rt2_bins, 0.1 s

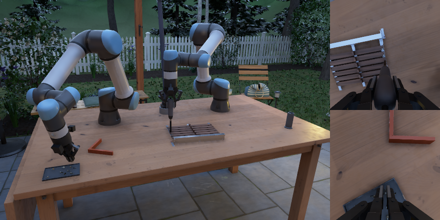R 577 -653 54, -30 17 -94, 48 88 1, 6. L 378 -105 190, 1 1 -100, -33 -94 -2, 34. Camera 1639 -570 612, -90 31 -32, 32 95 1

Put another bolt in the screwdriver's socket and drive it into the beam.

0 128 128 128 128 128 128 231 127 128 128 128 128 128 182
